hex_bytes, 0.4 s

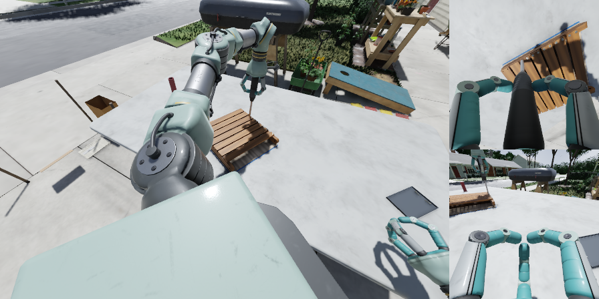R 516 490 125, -10 14 98, 86 50 2, 10, tips 0 -13 132, 11 7 133, -11 7 132. L 139 397 691, -3 100 -3, 59 -1 -81, 31, tips 0 22 133, 21 -15 133, -19 -11 132. Base. Head 64 50. Camera 1357, 0 77 63, 100 0 0

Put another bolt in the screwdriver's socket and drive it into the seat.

8017FD7F7800800800ECE8008008008008008008008008007F88037E8800800800E518007E67EC7D88487E88268197F1800800800800800
